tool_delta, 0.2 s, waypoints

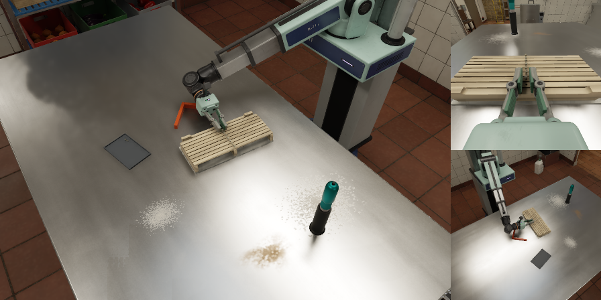R -16 929 932, 47 15 -87, -88 -4 -48, 13. Base. Camera 987, 0 75 66, 100 0 0

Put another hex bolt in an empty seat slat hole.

R500500500500500500508
